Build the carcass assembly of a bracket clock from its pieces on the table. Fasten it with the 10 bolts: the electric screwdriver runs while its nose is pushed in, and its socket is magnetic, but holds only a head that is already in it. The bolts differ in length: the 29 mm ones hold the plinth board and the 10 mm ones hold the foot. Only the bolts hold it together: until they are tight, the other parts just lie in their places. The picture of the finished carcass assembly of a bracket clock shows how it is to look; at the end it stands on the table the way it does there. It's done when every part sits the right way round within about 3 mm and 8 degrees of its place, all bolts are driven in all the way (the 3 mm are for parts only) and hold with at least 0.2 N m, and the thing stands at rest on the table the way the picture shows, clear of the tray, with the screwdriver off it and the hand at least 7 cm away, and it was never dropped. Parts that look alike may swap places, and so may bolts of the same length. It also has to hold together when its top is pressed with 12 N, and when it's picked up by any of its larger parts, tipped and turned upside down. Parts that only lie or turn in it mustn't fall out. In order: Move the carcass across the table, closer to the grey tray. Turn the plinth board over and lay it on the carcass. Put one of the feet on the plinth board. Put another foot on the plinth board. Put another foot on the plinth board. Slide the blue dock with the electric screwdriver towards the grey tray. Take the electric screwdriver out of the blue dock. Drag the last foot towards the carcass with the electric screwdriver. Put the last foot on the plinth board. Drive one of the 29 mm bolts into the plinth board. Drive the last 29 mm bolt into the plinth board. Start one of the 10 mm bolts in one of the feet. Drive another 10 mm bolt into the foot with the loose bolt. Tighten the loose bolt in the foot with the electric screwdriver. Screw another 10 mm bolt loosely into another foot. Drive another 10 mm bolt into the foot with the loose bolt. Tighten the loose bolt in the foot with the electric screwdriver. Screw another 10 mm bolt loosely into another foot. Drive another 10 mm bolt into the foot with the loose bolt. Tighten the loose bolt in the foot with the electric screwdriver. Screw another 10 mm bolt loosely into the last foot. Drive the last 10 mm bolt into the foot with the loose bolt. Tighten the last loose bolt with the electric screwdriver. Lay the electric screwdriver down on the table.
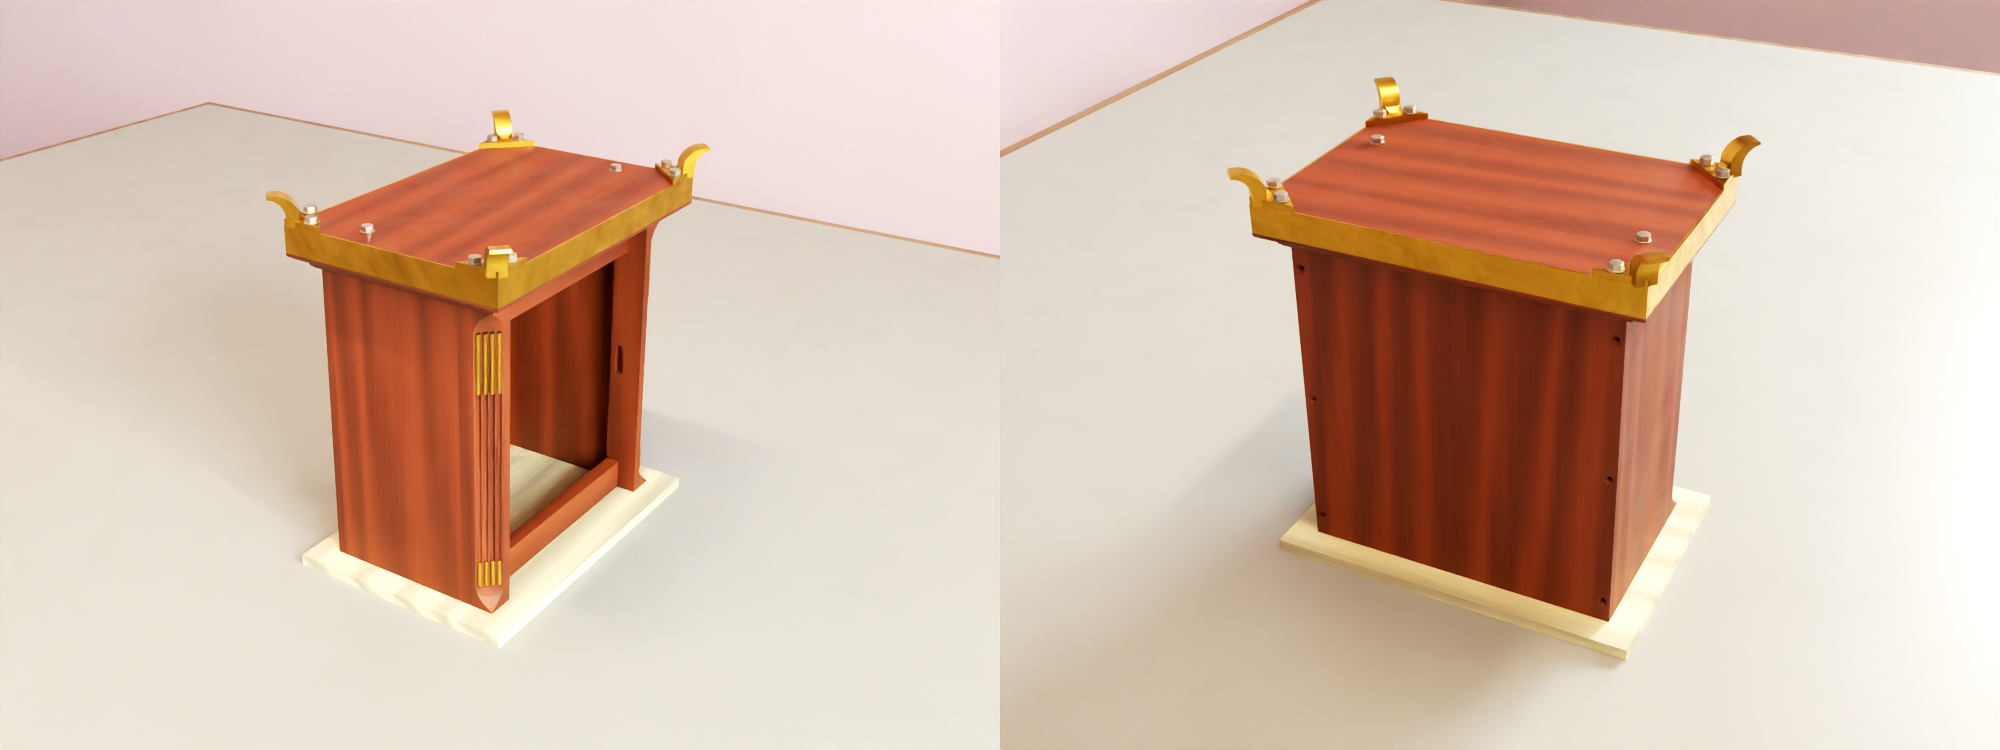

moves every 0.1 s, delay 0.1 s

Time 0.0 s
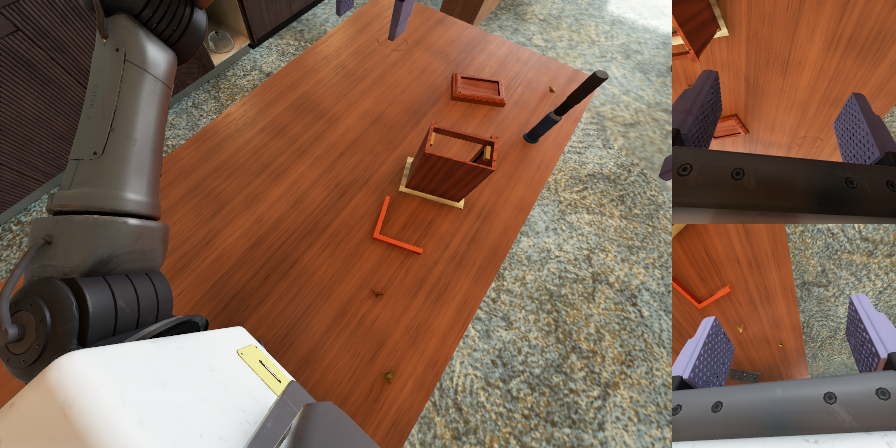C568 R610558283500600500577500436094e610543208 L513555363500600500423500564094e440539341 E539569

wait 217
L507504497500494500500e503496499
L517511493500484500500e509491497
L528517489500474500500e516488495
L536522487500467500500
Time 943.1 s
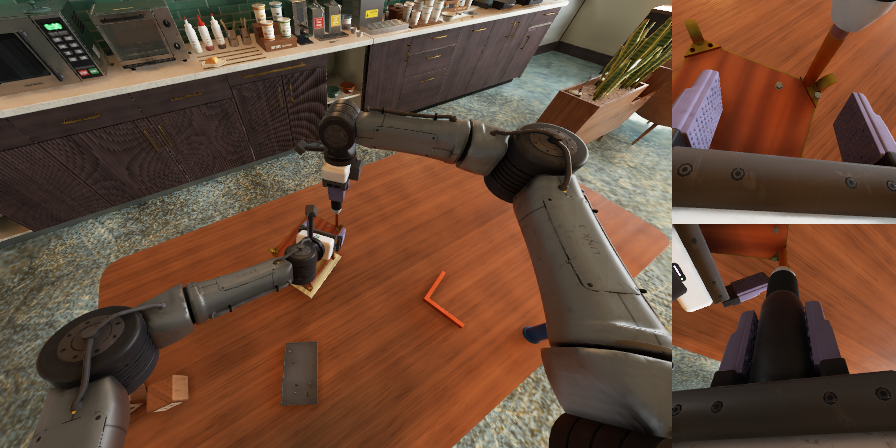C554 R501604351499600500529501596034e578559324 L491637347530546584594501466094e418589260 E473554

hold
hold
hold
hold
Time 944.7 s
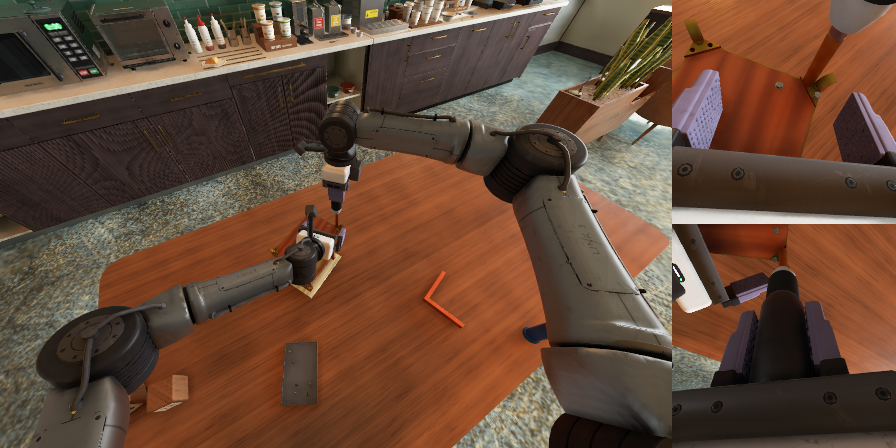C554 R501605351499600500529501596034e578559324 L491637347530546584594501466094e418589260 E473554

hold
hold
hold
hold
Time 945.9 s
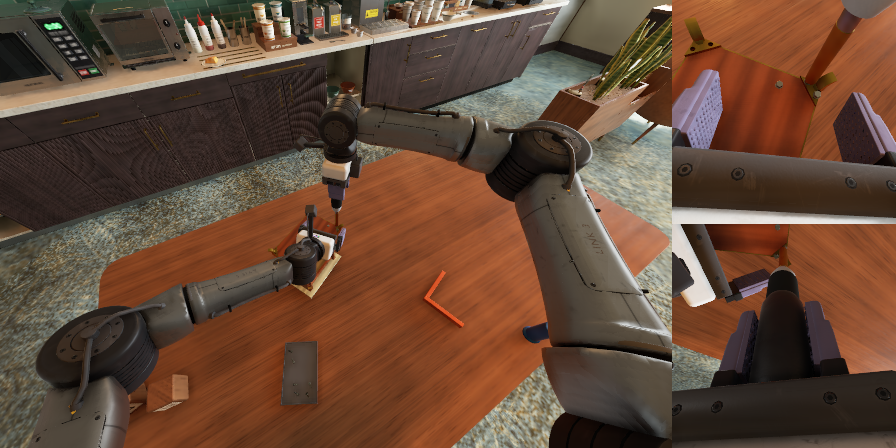C554 R501601351499600500529500596034e578557324 L491637347530546584594501466094e418589260 E473554

R502499491
hold
hold
hold
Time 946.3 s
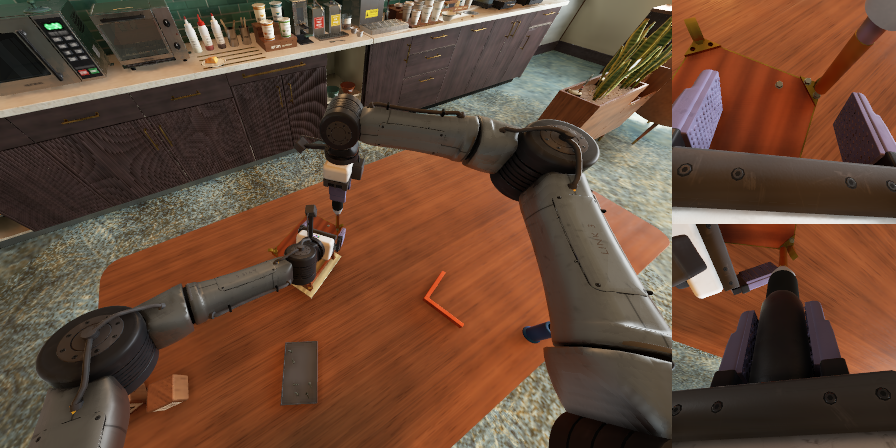C554 R501600348499600500529500596034e579557323 L491637347530546584594501466094e418589260 E473554

hold
hold
hold
hold
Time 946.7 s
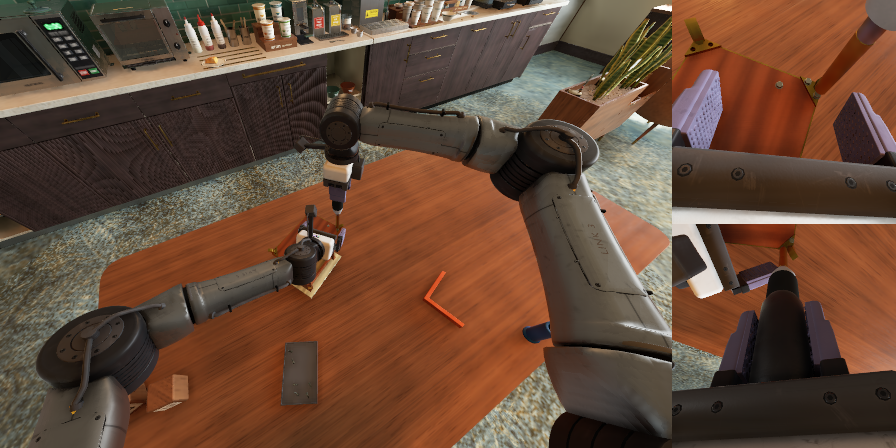C554 R501600348499600500529500596034e579557323 L491637347530546584594501466094e418589260 E473554

hold
hold
hold
hold
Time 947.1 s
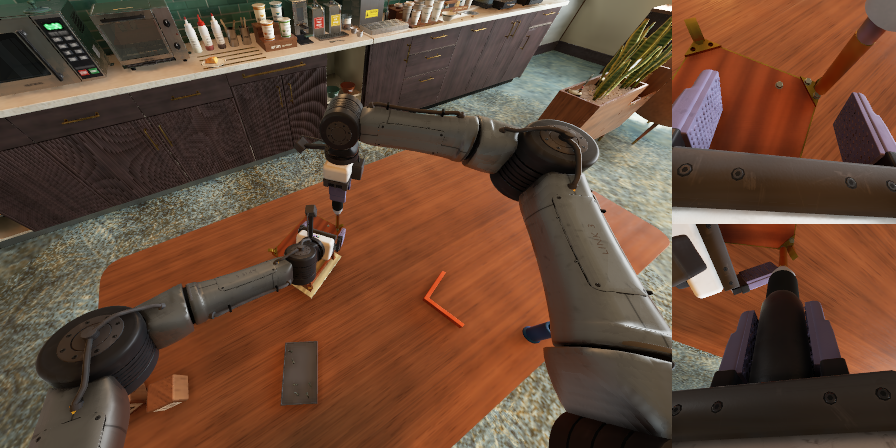C554 R501600348499600500529500596034e579557323 L491637347530546584594501466094e418589260 E473554

hold
hold
hold
hold
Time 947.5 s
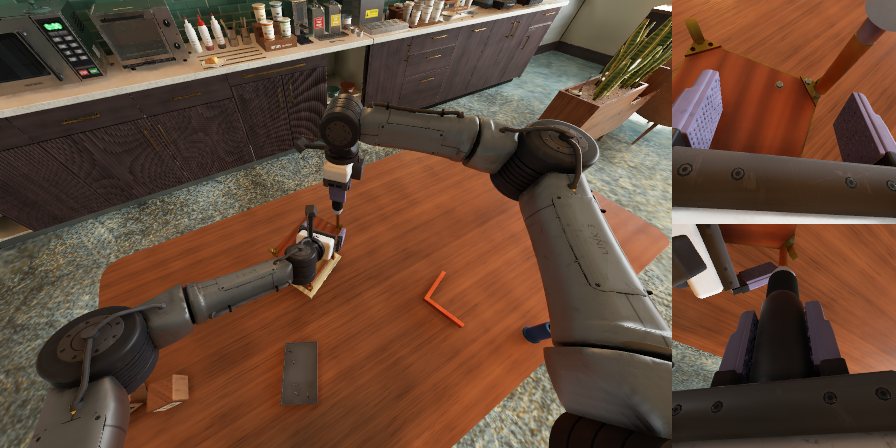C554 R501600348499600500529500596034e579557323 L491637347530546584594501466094e418589260 E473554

hold
hold
hold
R500501499
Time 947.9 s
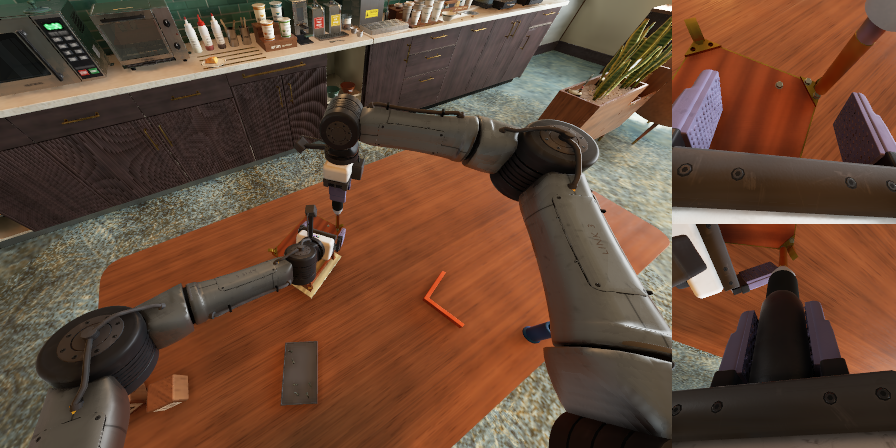C554 R501600348499600500529500596034e579557323 L491637347530546584594501466094e418589260 E473554

R501504499e501498499
R501506499
R500504500
R500501500
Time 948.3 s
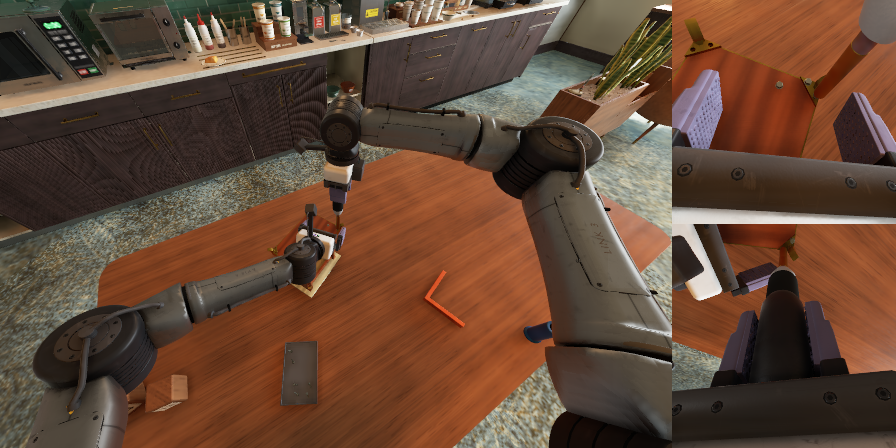C554 R502601347499600500529500596034e580556323 L491636347529546584594501466094e417588261 E473554

R500501500
hold
hold
hold
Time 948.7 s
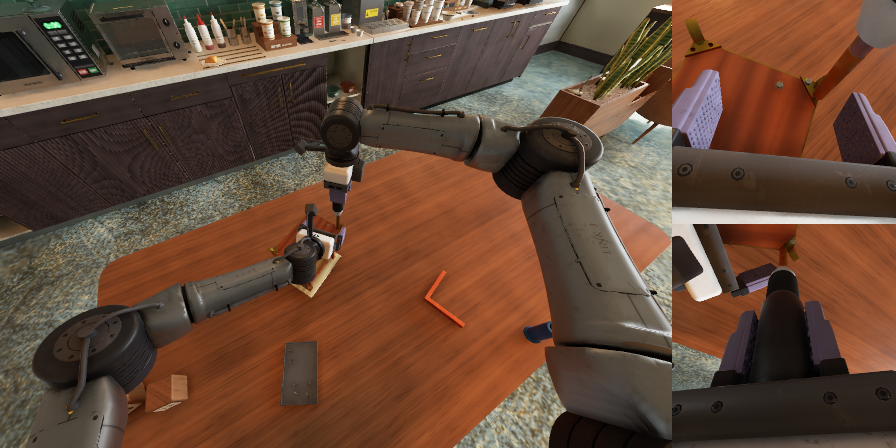C554 R502601347499600500529500596034e580556323 L491636347530546584594501466094e417588260 E473554

hold
hold
hold
R501501500
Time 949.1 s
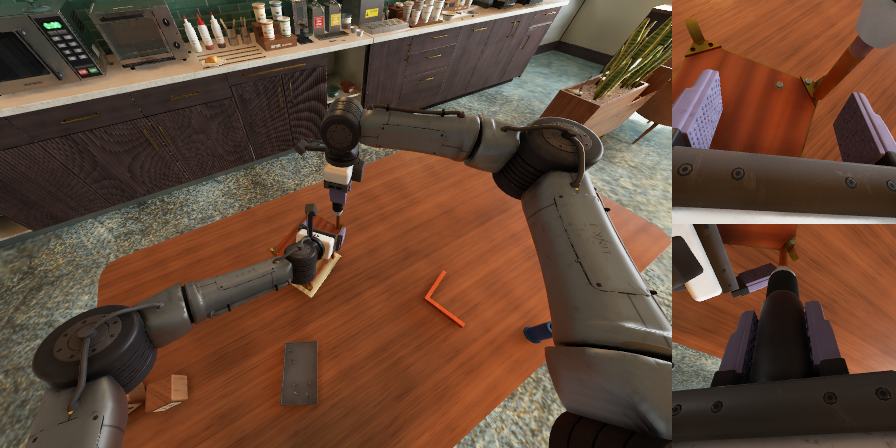C554 R502601347499600500529500596034e580556323 L491636347530546584594501466094e417588260 E473554

hold
hold
R500501501
hold
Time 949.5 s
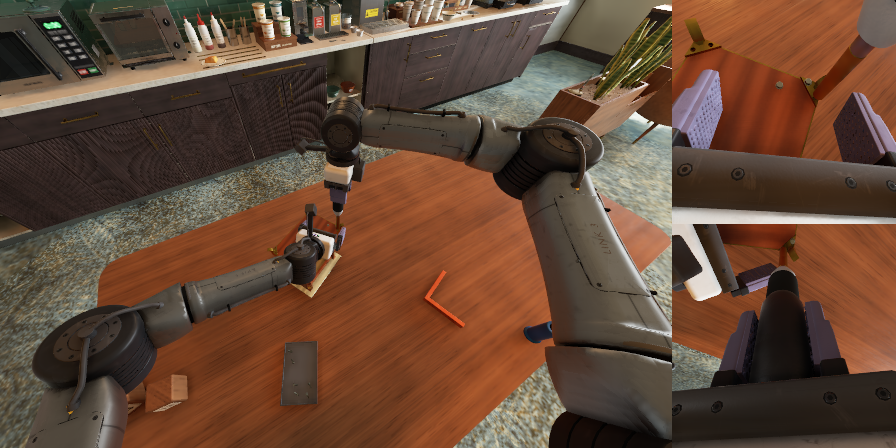C554 R502601347499600500529501596034e580556323 L491636347530546584594501466094e417588260 E473554

R499501500
R499500499
R499500498
hold
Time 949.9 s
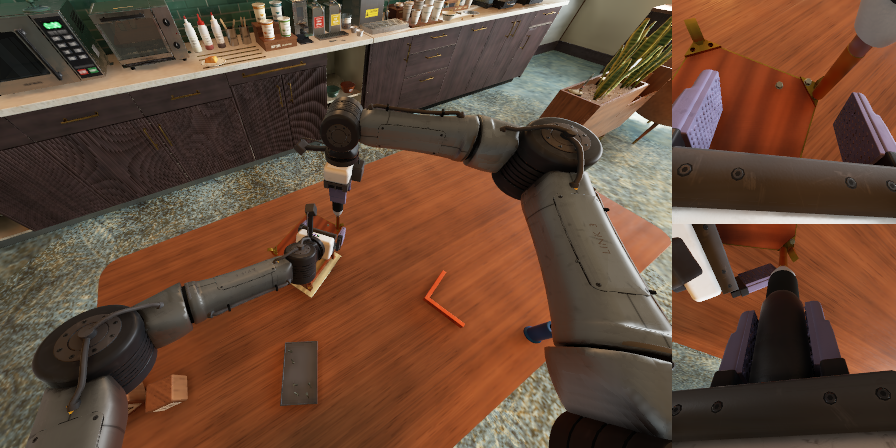C554 R501602348499600500529500596034e580556323 L491636347530546584594501466094e417588261 E473554

R500500498
R501500499
hold
R501500500
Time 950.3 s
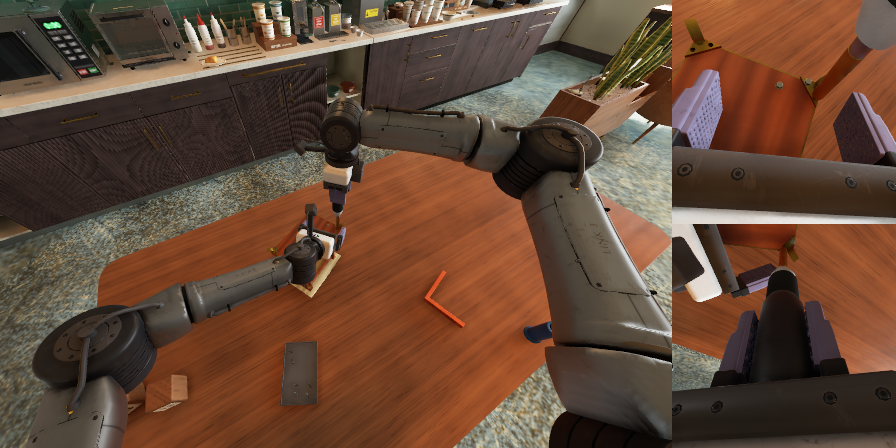C554 R501602347499600501529500596034e580556323 L491636347530546584594501466094e417588260 E473554

R500500500
hold
hold
hold
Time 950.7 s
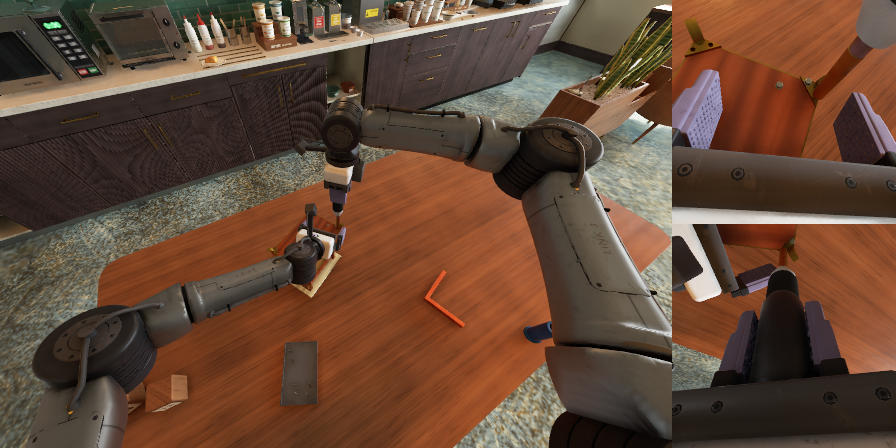C554 R502602347499600500529500596034e580556323 L491636347530546584594501466094e417588260 E473554

hold
hold
hold
hold
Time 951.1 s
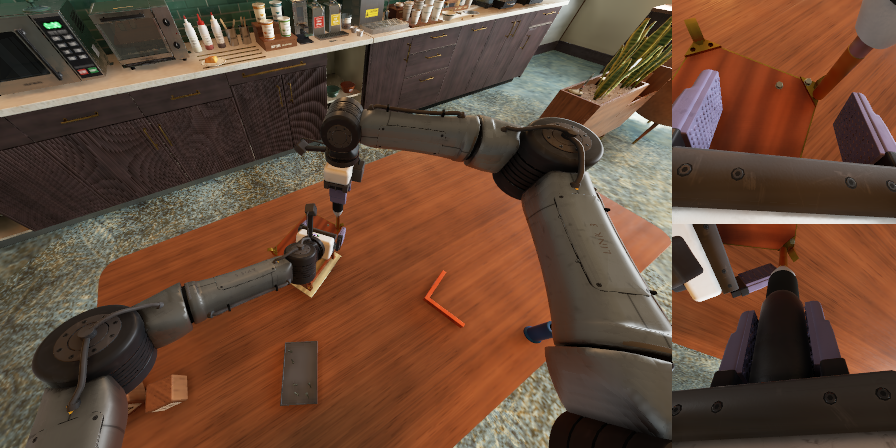C554 R502602347499600500529500596034e580556323 L491636347530546584594501466094e417588260 E473554

hold
hold
hold
R500501500
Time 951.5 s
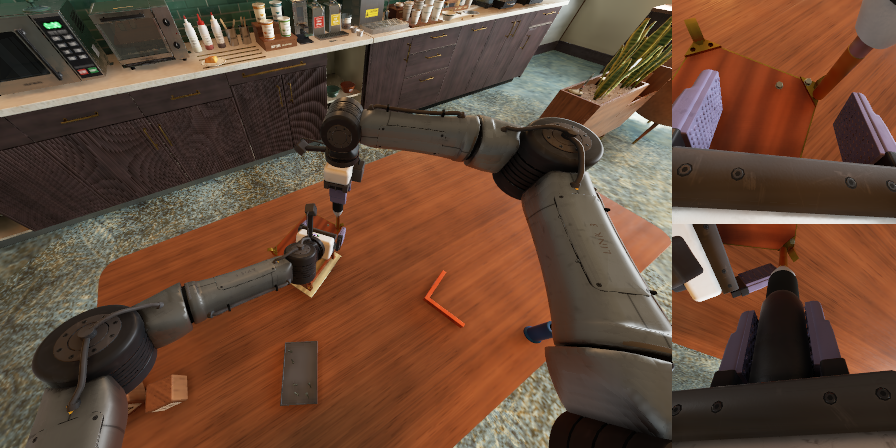C554 R502602347499600500529500596034e580556323 L491636347530546584594501466094e417588260 E473554

R500502500
R500504500
R500505499
R500506499
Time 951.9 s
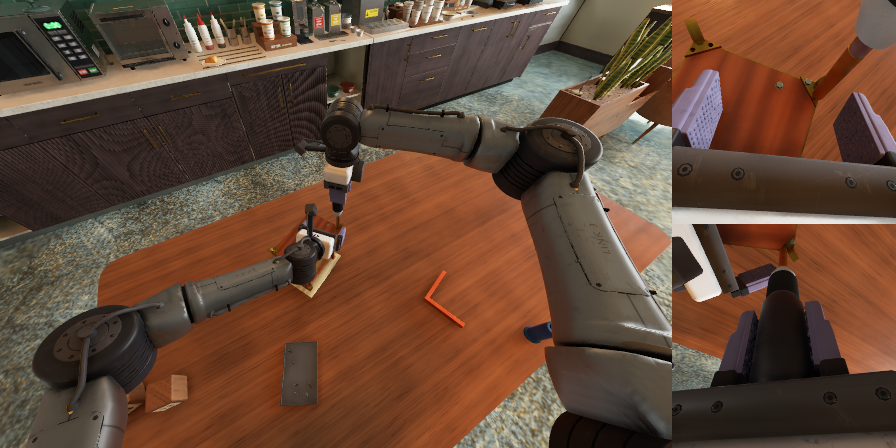C554 R501602347499600500529500596034e580556323 L491636347530546584594501466094e417588260 E473554

R500506500
R500506500
hold
R500505499
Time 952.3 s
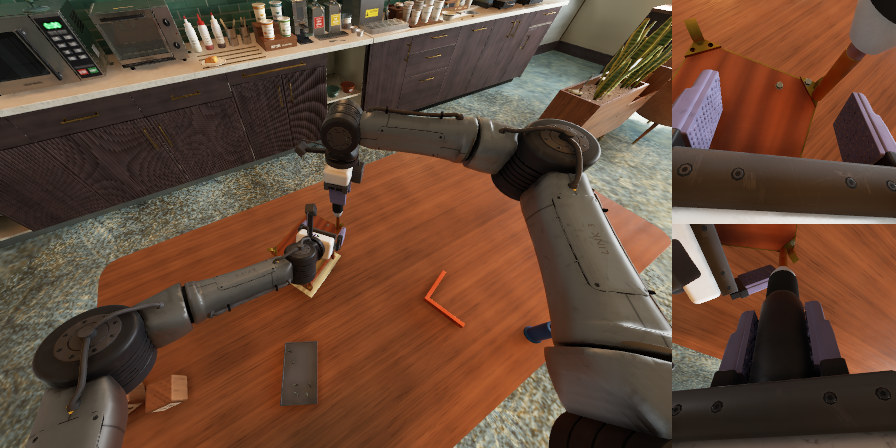C554 R501603347499600500529500596034e580557323 L491636347530546584594501466094e417588260 E473554

hold
hold
hold
hold
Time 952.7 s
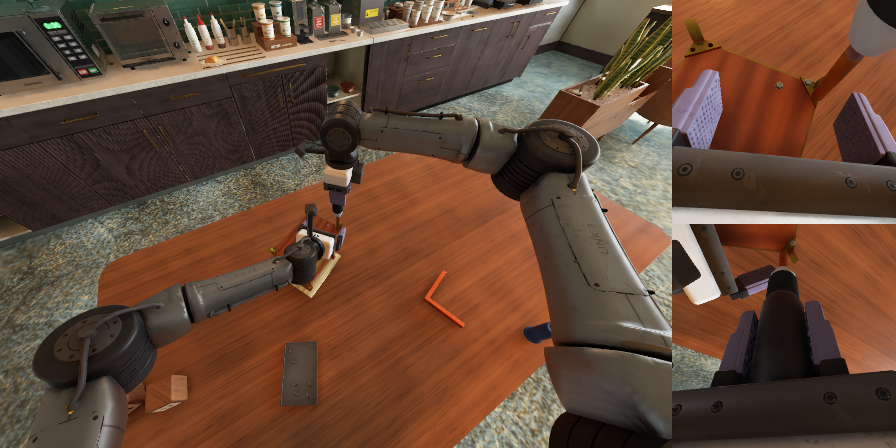C554 R501603347499600500529500596034e580557323 L491636347530546584594501466094e417588260 E473554

hold
hold
R500505500
hold
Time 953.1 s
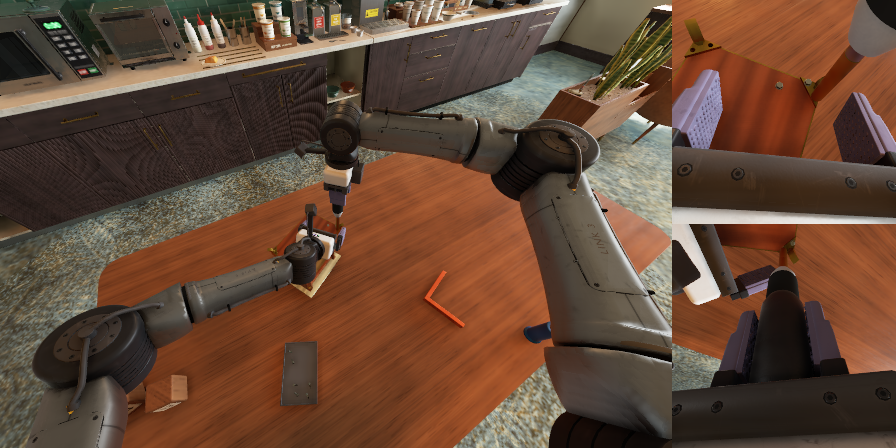C554 R501603347499600500529500596034e580557323 L491636347530546584594501466094e417588260 E473554

hold
hold
hold
hold
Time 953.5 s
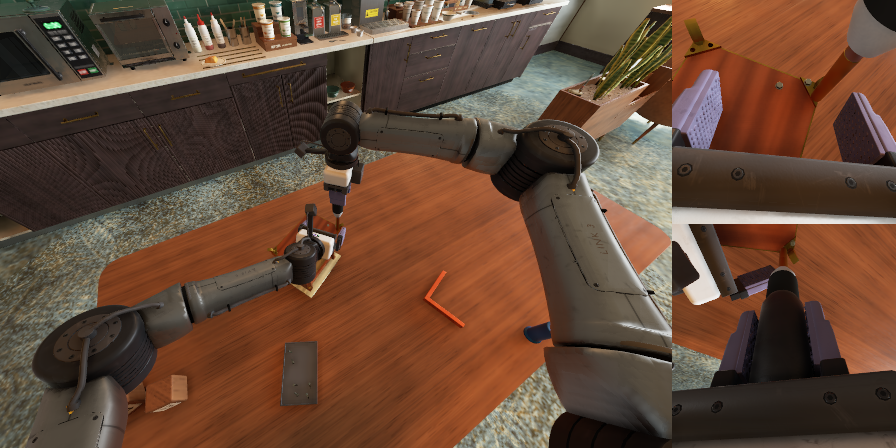C554 R501603347499600500529501596034e580557323 L491636347530546584594501466094e417588260 E473554

R500504499
hold
hold
hold
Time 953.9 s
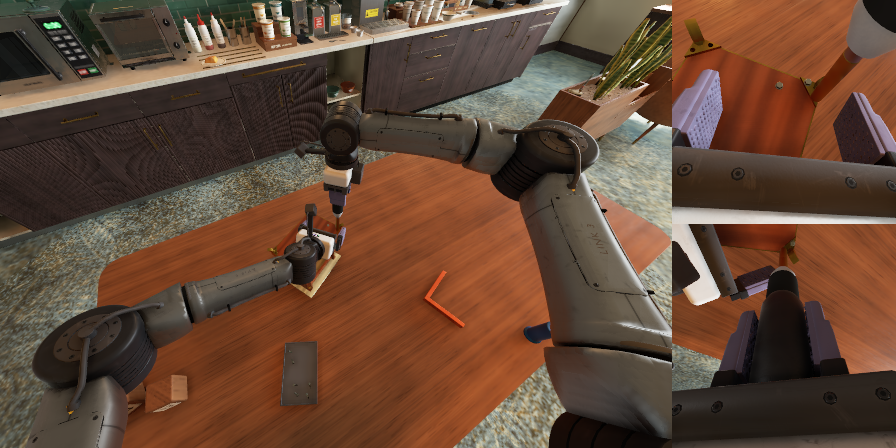C554 R501603347499600500529500596034e580557323 L491636347530546584594501466094e417588260 E473554

R500505500
hold
hold
R500504499
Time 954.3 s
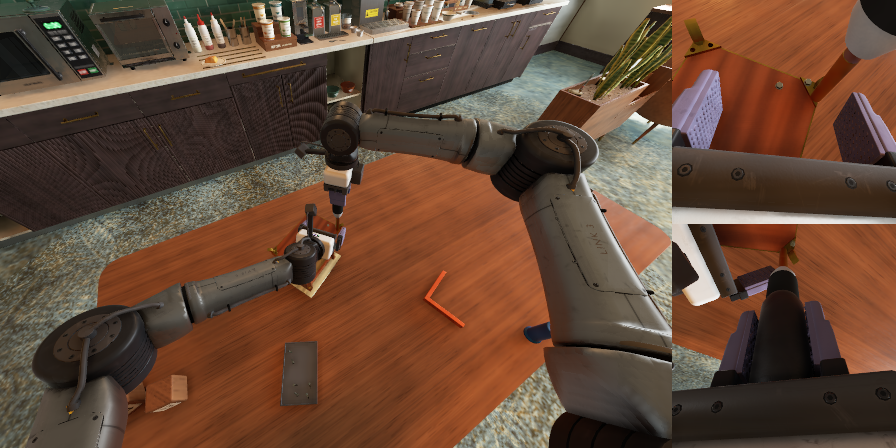C554 R501604347499600500529501596034e580557323 L491636347530546584594501466094e417588260 E473554

hold
hold
hold
hold
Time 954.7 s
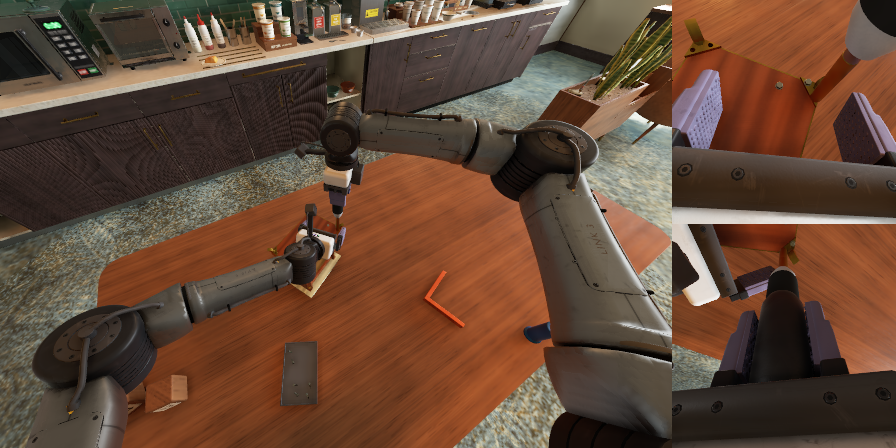C554 R501604347499600500529500596034e580557323 L491636347530546584594501466094e417588260 E473554

R500505500
hold
hold
hold
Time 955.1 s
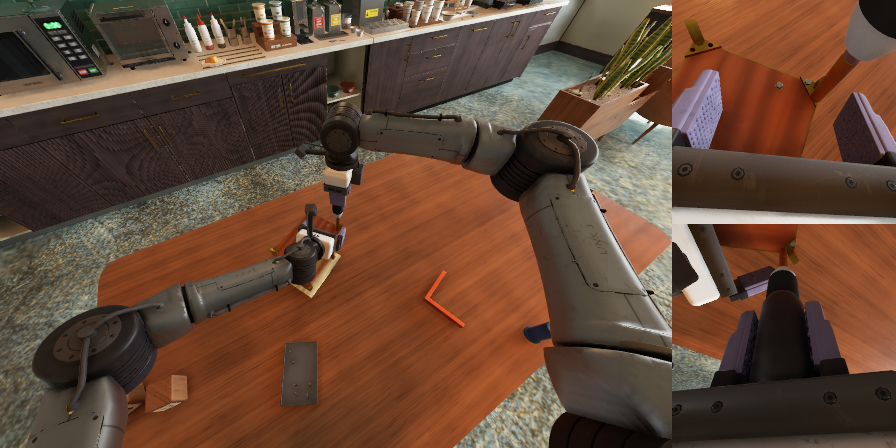C554 R501604347499600500529500596034e580557323 L491636347530546584594501466094e417588260 E473554

hold
hold
hold
hold
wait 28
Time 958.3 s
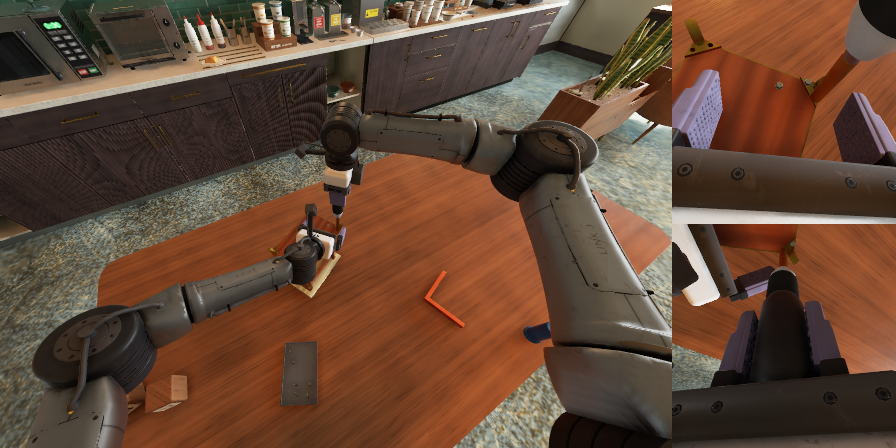C554 R501604347499600500529500596034e580557323 L491636347530546584594501466094e417588260 E473554

hold
hold
hold
hold
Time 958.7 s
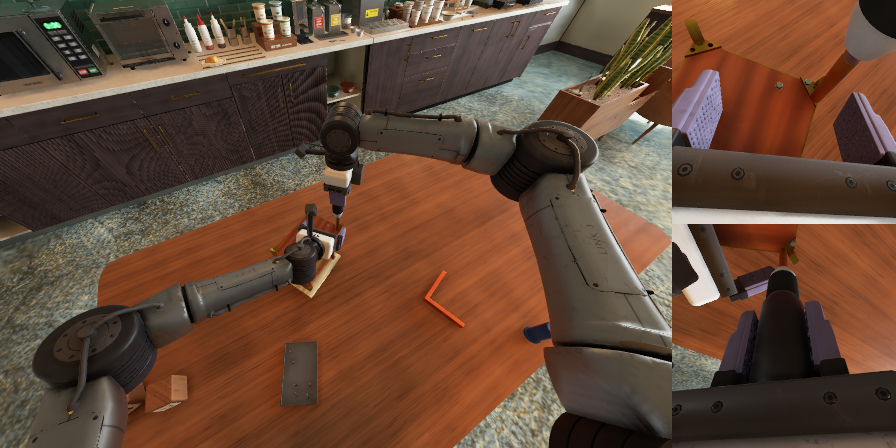C554 R501604347499600500529500596034e580557323 L491636347530546584594501466094e417588260 E473554

hold
hold
hold
hold
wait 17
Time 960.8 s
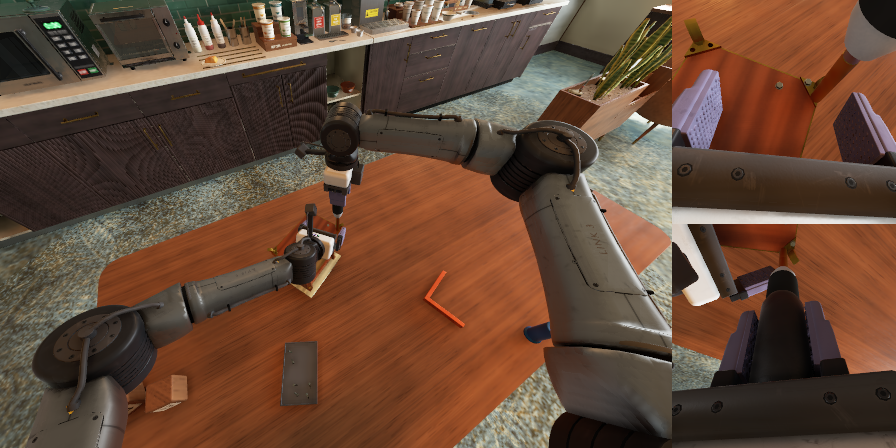C554 R501604347499600500529500596034e580557323 L491636347530546584594501466094e417588260 E473554

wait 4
R500503499
R500500499
R500497499
R500494500
R500491500
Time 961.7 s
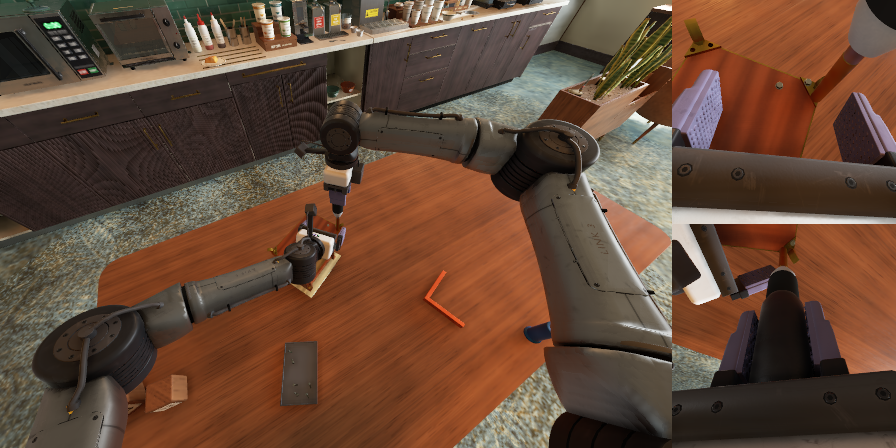C554 R501603347499600500529500596034e580557323 L491636347530546584594501466094e417588260 E473554

R500485500
R498483500 L500497499
R492480500 L499486496
R485476500 L497476492498499498460
